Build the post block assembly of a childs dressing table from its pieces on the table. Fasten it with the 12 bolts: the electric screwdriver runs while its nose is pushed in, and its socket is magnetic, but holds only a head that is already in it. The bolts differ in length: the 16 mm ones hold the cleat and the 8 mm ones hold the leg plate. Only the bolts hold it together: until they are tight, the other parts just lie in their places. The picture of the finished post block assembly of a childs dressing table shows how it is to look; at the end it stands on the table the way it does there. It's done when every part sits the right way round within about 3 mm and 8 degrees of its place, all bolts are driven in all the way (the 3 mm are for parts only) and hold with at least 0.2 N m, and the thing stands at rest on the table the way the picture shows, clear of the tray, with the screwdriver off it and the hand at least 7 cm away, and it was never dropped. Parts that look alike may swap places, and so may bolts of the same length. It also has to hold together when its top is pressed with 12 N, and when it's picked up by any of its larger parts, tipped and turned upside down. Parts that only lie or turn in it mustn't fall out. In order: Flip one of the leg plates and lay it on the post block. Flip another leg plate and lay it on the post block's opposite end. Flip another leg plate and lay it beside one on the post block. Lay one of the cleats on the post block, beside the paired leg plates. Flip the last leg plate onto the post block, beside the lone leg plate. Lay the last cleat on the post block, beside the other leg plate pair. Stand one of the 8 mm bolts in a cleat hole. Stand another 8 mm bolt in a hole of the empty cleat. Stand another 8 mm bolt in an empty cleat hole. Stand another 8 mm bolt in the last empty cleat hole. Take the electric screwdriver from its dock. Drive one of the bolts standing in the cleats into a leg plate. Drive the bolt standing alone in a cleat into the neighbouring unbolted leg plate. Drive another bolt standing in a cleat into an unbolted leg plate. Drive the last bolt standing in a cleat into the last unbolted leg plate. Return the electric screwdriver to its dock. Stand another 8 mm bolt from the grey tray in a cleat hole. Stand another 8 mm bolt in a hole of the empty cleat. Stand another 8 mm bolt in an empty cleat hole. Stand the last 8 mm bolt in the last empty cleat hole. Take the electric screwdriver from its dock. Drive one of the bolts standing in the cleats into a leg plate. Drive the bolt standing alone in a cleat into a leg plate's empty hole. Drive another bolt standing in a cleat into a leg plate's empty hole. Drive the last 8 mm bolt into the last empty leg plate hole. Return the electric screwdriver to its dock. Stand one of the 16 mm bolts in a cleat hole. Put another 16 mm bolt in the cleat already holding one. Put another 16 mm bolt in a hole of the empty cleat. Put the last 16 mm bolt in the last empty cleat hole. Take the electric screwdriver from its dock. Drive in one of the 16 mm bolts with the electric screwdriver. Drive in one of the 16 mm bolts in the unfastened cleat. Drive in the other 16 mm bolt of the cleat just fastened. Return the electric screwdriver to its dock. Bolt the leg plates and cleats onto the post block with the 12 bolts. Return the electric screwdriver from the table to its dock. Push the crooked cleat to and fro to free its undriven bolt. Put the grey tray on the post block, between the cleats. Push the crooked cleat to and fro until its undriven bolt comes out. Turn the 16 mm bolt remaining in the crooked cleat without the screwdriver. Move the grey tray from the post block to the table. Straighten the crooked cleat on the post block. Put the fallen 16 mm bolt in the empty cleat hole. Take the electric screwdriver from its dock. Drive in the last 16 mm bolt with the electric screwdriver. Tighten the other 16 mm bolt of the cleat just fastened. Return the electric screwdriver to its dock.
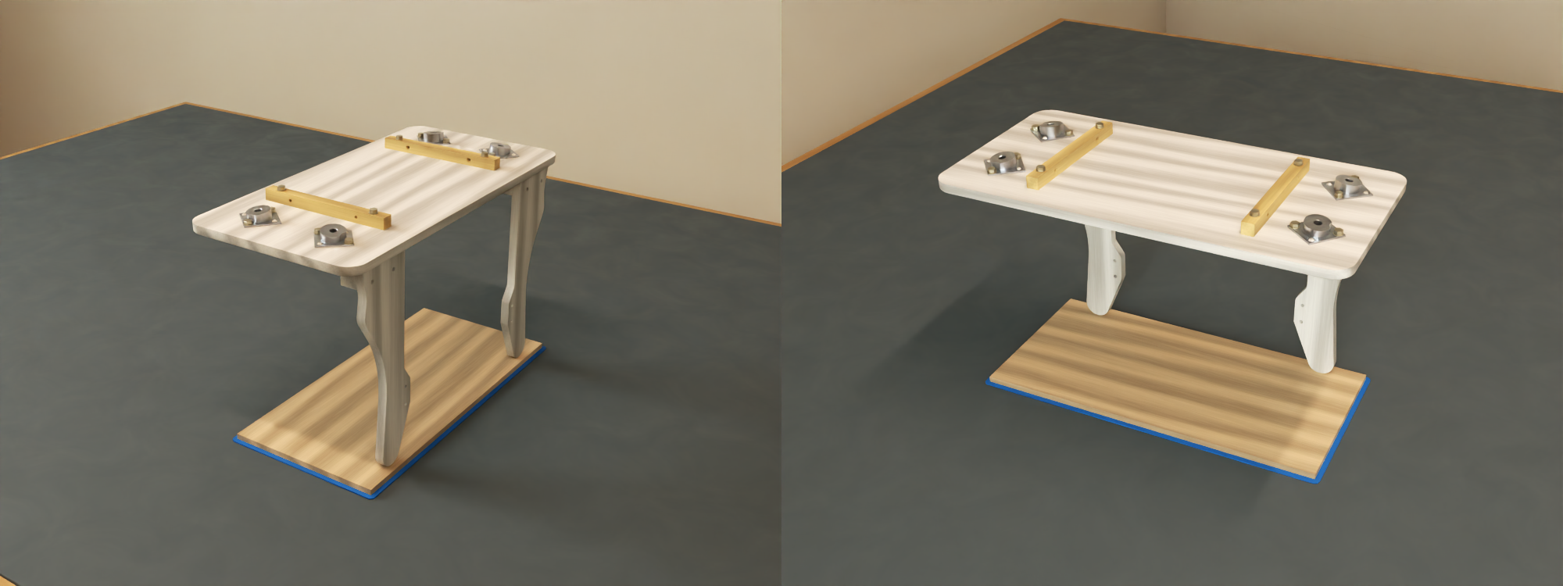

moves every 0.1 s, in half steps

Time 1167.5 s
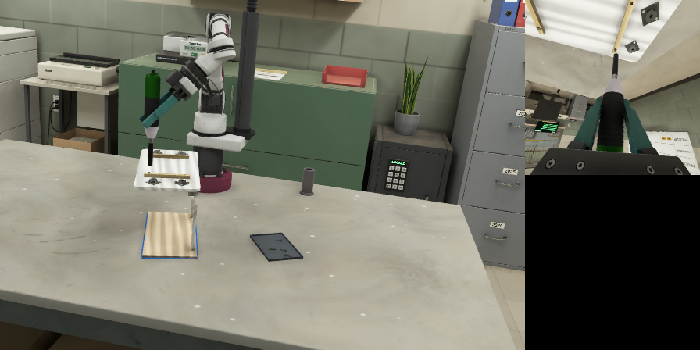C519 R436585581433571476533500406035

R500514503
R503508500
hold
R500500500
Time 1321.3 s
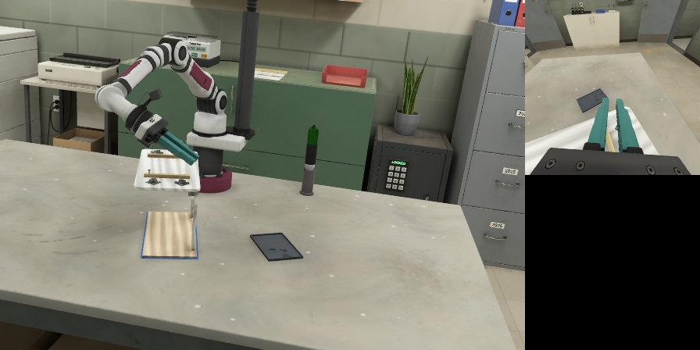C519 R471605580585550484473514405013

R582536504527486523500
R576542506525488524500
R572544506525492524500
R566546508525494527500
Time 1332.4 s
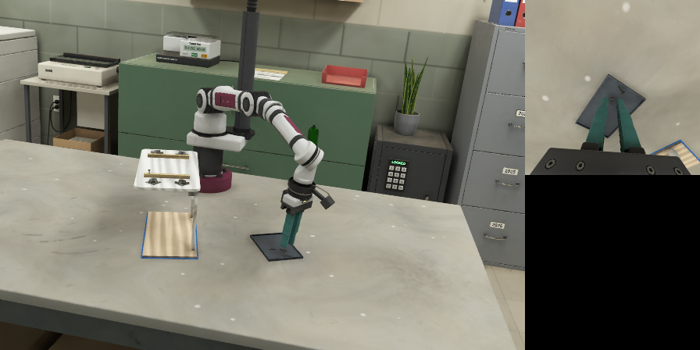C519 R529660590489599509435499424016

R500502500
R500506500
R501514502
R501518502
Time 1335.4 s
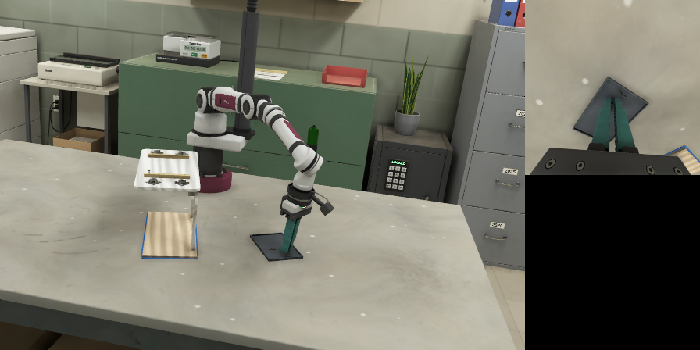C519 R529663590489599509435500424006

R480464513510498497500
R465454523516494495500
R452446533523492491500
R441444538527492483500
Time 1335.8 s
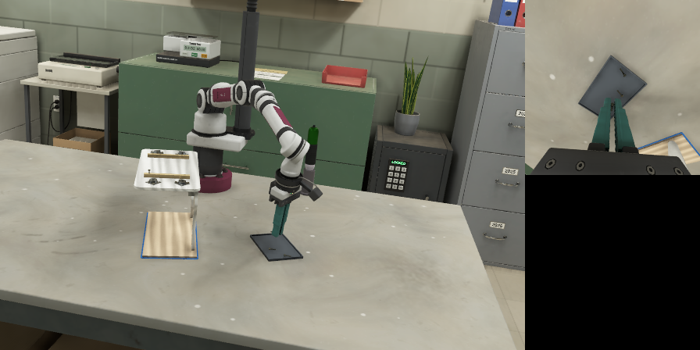C519 R521653595494598520438512422006

R437446542529492479500
R440444540527492475500
R448442534523492471500
R456444528519492468500
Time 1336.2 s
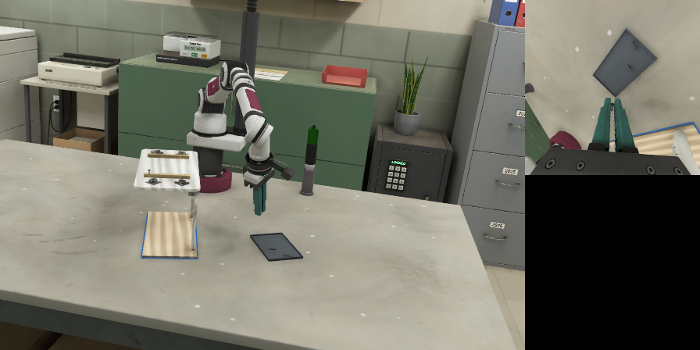C519 R509641602512593536448537423006

R461446524515492466500
R464448519511492464500
R467450512507492462500
R469452505501494462500
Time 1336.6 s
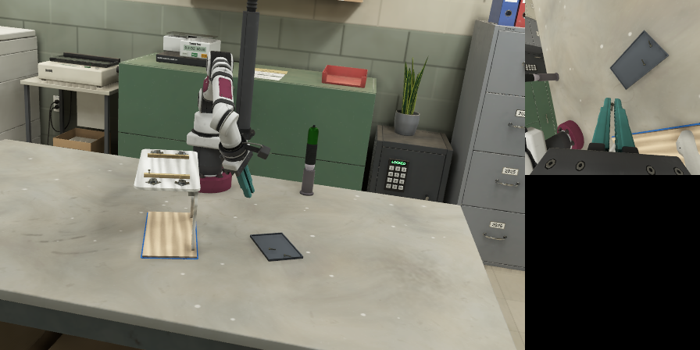C519 R503632605530586543461551424006

R473454500499496461500
R475460496497496462500
R475460493495496464500
R474462489491498464500
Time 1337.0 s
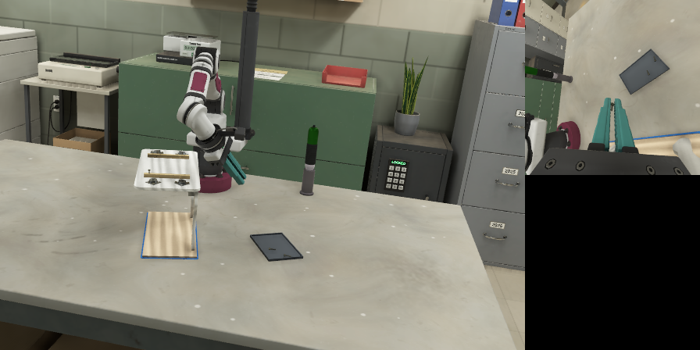C519 R497622604553574541481558421006

R472466486488498464500
R471468484487500465500
R470470483485502466500
R467472479482502469500
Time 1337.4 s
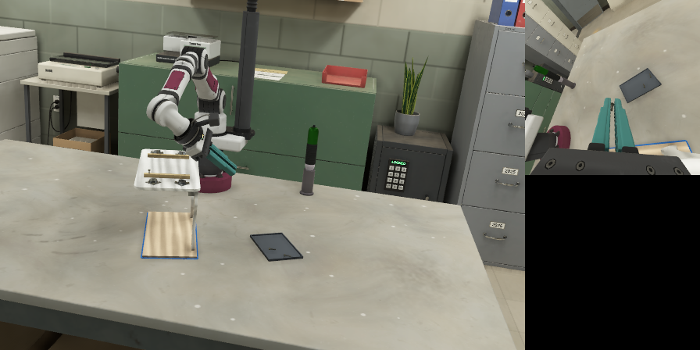C519 R490615601571562534494553415006

R463476477479502468500
R462478476477504469500
R461478474476504471500
R461480474475504473500
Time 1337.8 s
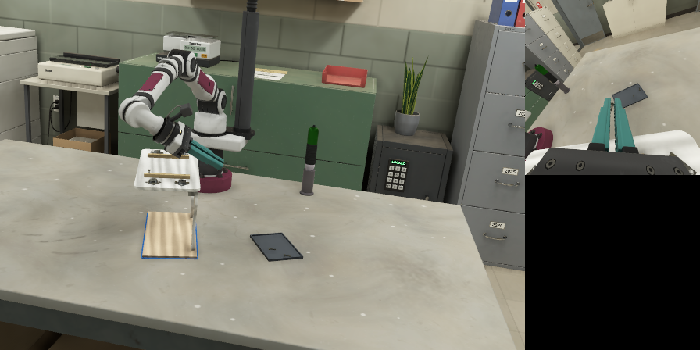C519 R483611596582551524502540408006

R458480474475506473500
R454480475474508475500
R451482474472508476500
R451486474472508479500
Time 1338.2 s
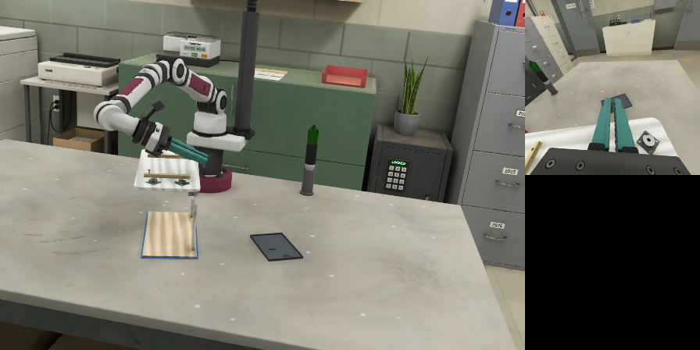C519 R473606590592537510503519402006

R451488477470508480500
R456496481474508485500
R465506486479506488500
R478514491487504492500
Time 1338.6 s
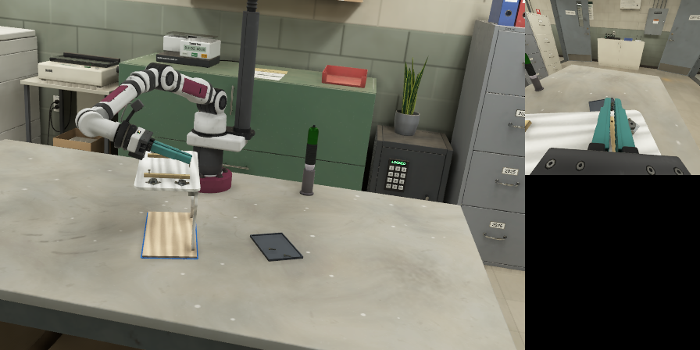C519 R464606586596527500500501400006

R486520495
R493520498497502500500
R497514500
R500506500
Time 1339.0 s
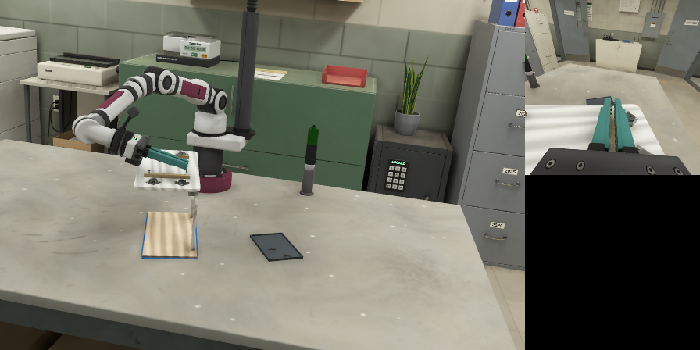C519 R463609586596526498499499400006

hold
hold
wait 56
R500502500
R498504501501500502500
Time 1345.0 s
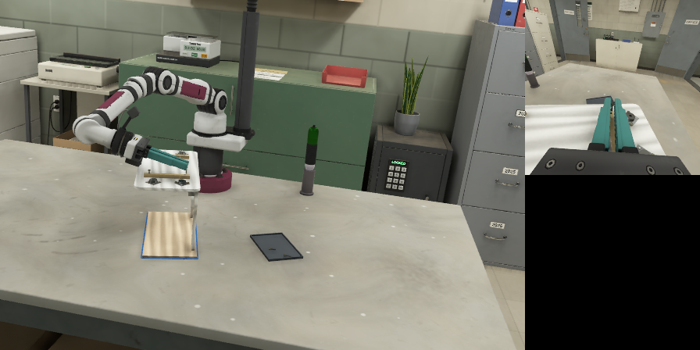C519 R463610586596527499499500400006

R497506500
R499506498503502500500
R500506500
R500504500501500502500
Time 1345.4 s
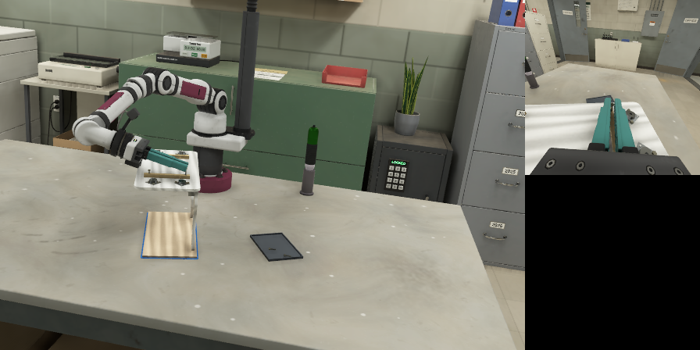C519 R463611585596527498498501400006

R498506501
R498508501
hold
hold
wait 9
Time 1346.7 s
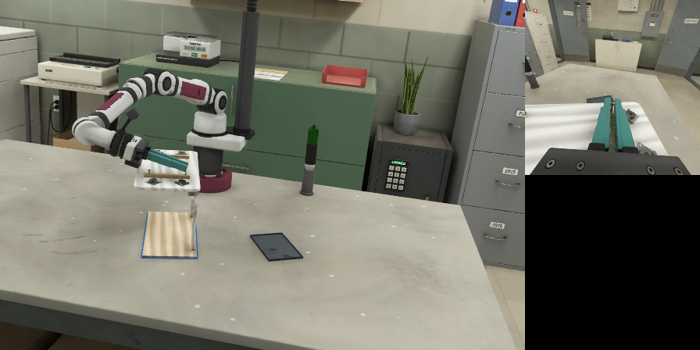C519 R463611585596526498498501400006

R500506500
hold
hold
R503504500
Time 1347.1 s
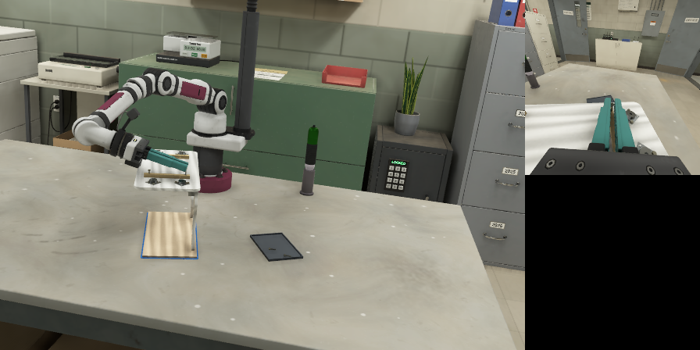C519 R463611585596527498498501400006

hold
R502504503
R500504503
R497506502
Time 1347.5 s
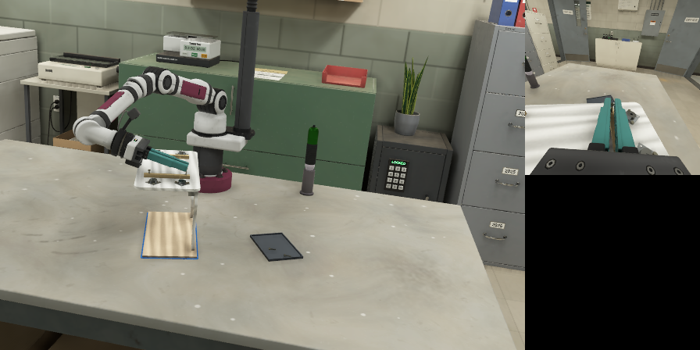C519 R463611586596527498498501400006

hold
R497506500
hold
R499506498
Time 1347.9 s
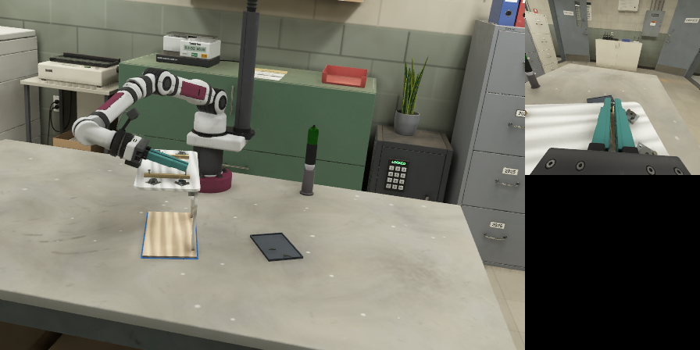C519 R463611586596527499498501400006

hold
hold
hold
R500508500
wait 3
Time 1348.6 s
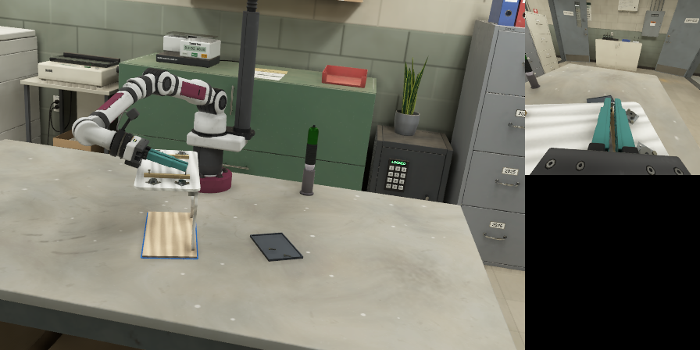C519 R463611586596527499498501400006

hold
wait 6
R500506500
R500502500
R500498500
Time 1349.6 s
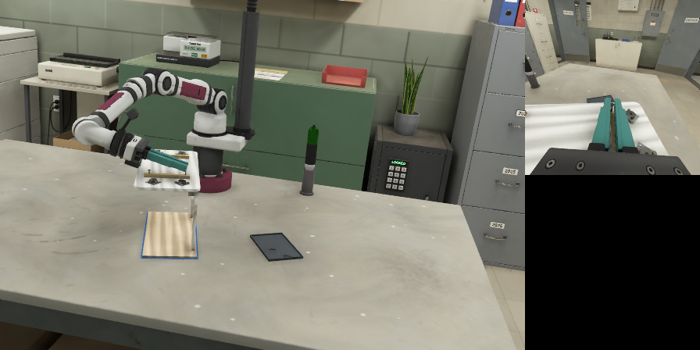C519 R463611586596527499498501400006

R500496500
R500494500
R500494500
hold
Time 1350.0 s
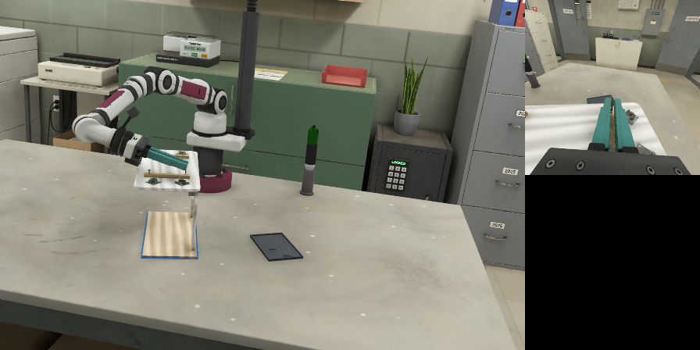C519 R463610586596528499498501400006

hold
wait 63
R500502500
hold
R498504501
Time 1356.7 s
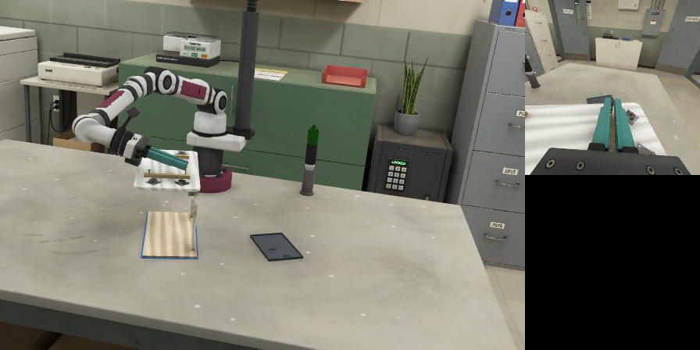C519 R463610586596528499498501400006

R498506501
R500506500
R500504500
R500504500
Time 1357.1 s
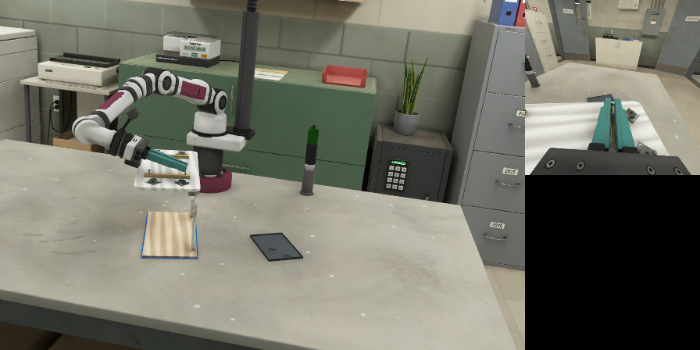C519 R462611586596528499498501400006

R500504500
hold
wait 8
R500502500
R500504500
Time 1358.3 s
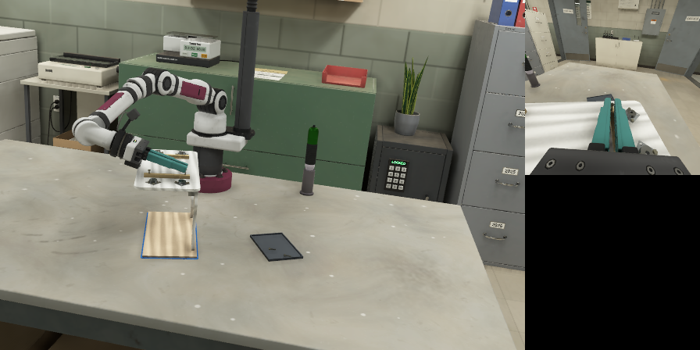C519 R462612586596528499498501400006

R500506500
R500506500
R500506500
hold
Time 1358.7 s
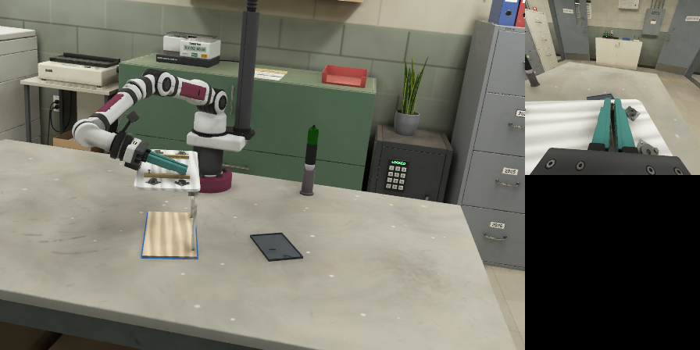C519 R462613586596528499498501400006

R500502500500500500514
R500500500500500500507
hold
hold
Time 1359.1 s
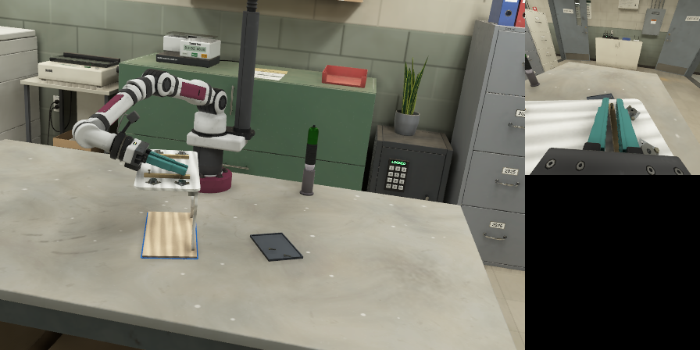C519 R462613586596528499498501400013

hold
hold
hold
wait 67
R497496500
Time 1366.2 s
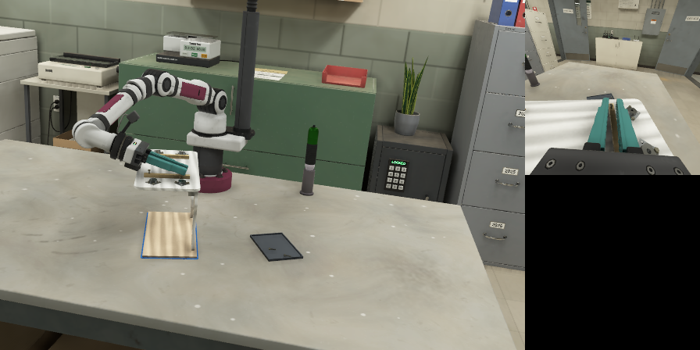C519 R462613586596528499498501400013

R497490500
R496478501
R494470502498498501500
R498468504494496505500
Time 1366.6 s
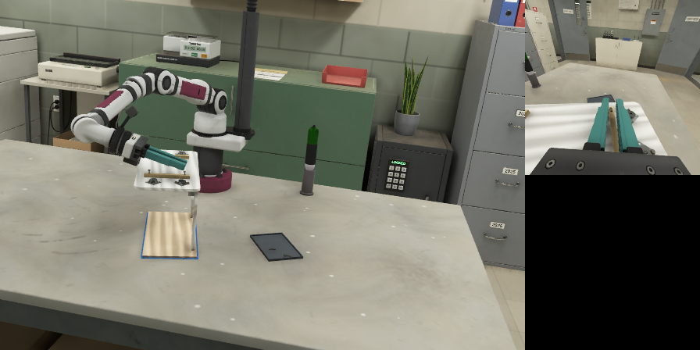C519 R461609586596528499499501400013

R508474507489492506500
R521486512484486509500
R531498515480480513500
R536508518477478512500
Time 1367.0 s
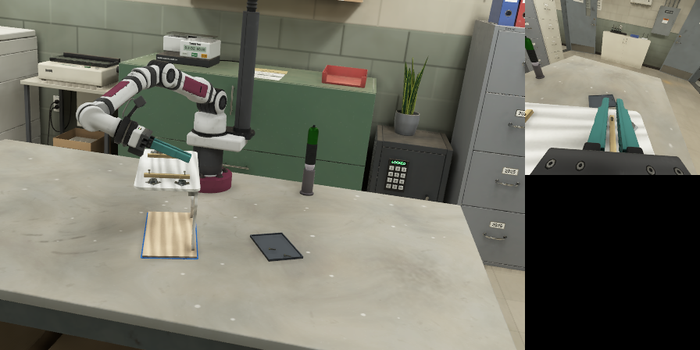C519 R465606588594535504508490401013

R537512520475478513500
R537514520475476513500
R536514518475476513500
R533514518474476512500
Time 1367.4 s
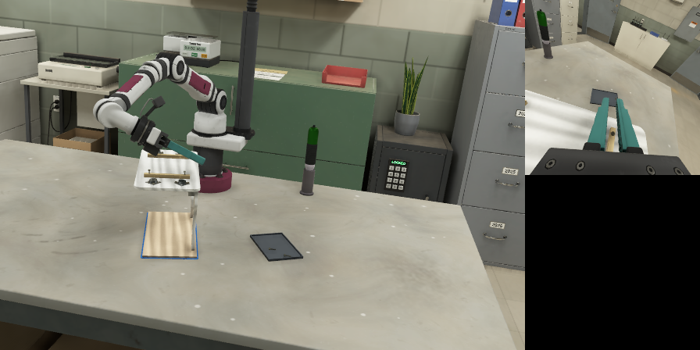C519 R473609592589544512526473407013

R530512517474474512500
R529512519474474512500
R528514517476474511503
R526514515476474511500
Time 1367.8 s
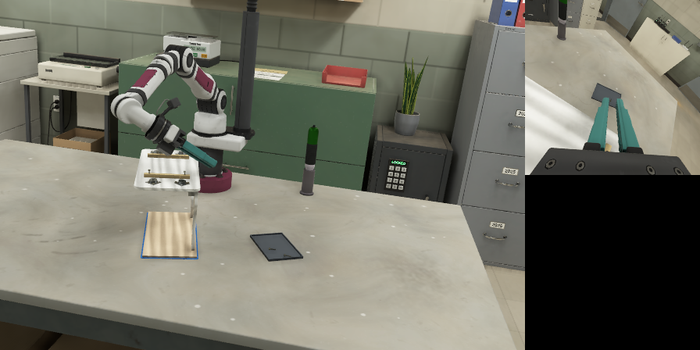C519 R478611596583553518542461418013

R525514514476474511500
R522514513474474509500
R520516510476474508500
R520516510476474508500
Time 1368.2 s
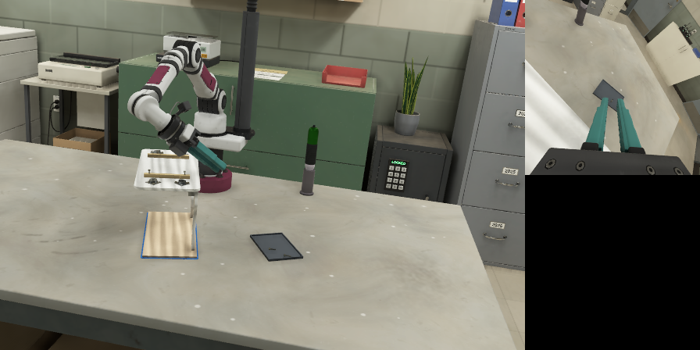C519 R483614598576562522559450436016

R517518510477472509500
R519518508477472509500
R518518507478472507500
R518518507478472507500
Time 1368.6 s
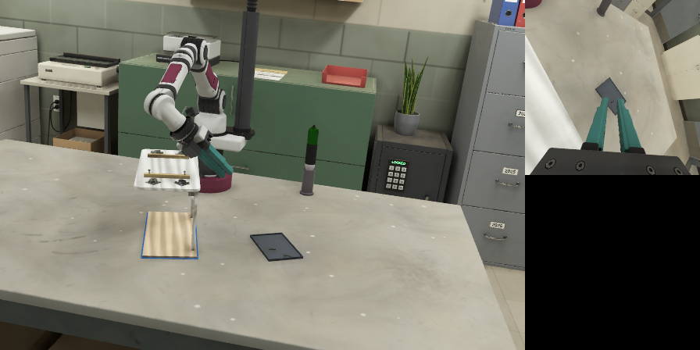C519 R488619601566571526574445462016

R515518506478472507500
R516518505478470507500
R515518504479470505500
R514520502479470505500
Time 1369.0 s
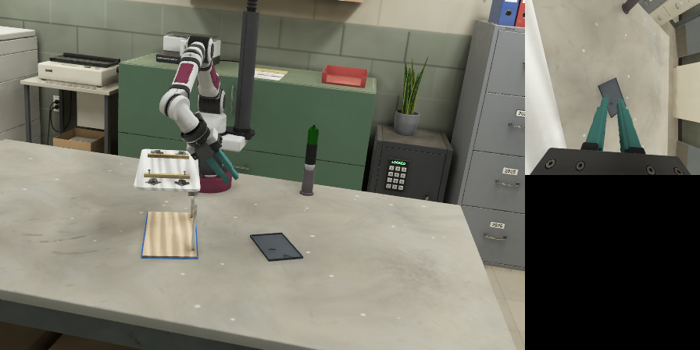C519 R491622602557577527582444488016

R513520500479470505500
R513520500479470505500
R514522499481470504500
R515524496481470504500
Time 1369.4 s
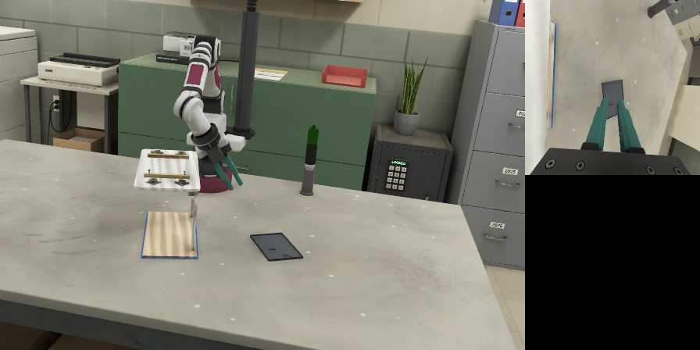C519 R494627602549583527583447514016

R515524496480468503500
R515522496480468503500
R515522496481468504500
R516522495481470504500
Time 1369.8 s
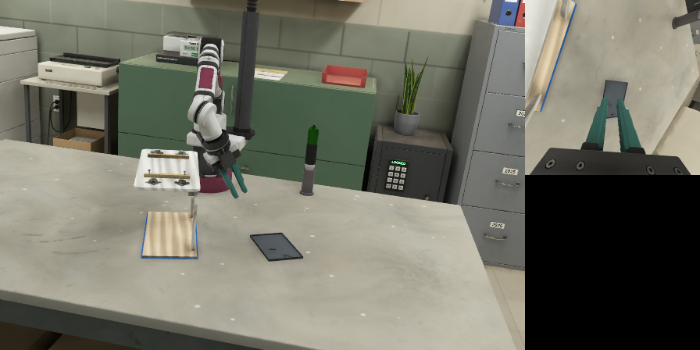C519 R497632601540588526578452541016

R518522494481470504500
R517522492482468503500
R517524492482468503500
R517524492482468503500
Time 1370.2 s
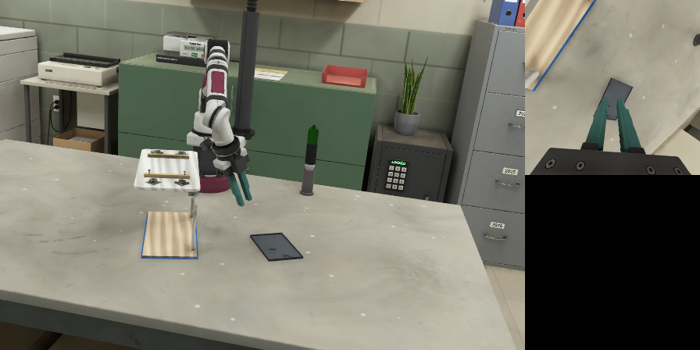C519 R500637600533592523566461564016

R517524492482468503500
R518524491484466505500
R518524491484466505500
R520524490482466503500
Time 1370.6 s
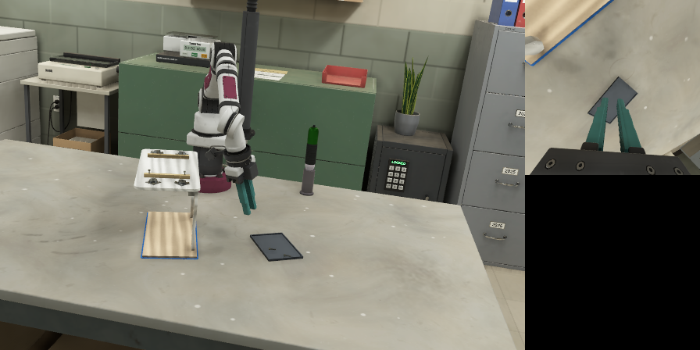C519 R504642598525595519549471582016

R520526487484468502500
R522526489484468502500
R522524489485466504500
R522522489485466504500
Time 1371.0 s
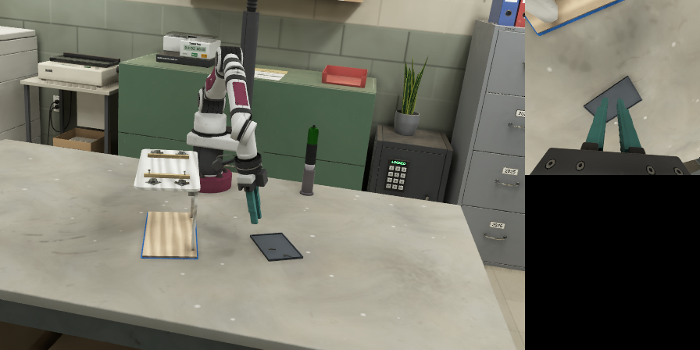C519 R509647596519597514528481594016

R520522487484466502500
R523522488484466502500
R524522489484468502500
R524524489487470502500
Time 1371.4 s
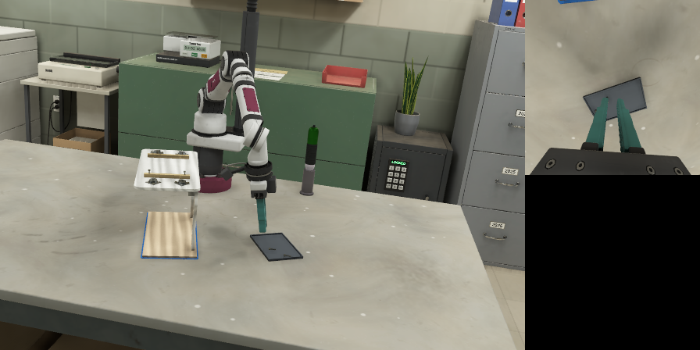C519 R514652593515599508504492600016

R523526491487472502500
R518526491490478503500
R512526493493486500500
R508522497497492500500
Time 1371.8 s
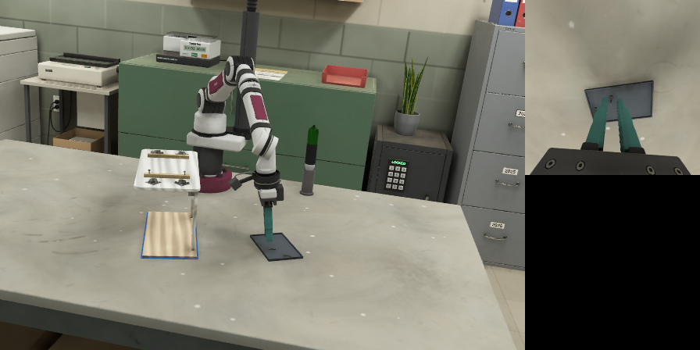C519 R517657592513599503488498599016

R503516498
hold
R500502500
hold
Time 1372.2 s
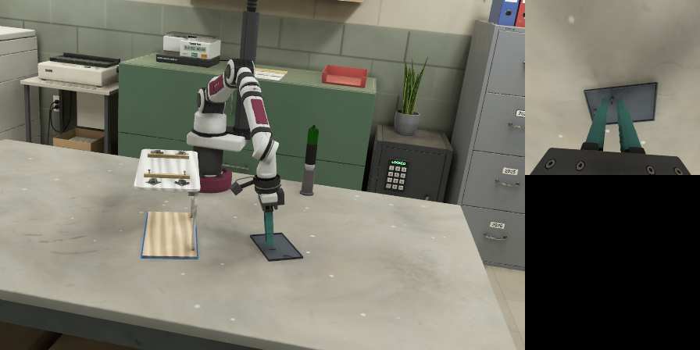C519 R518660591513599503486499599016

hold
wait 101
R500500500498500501495
R500504500
R500508500500500500500
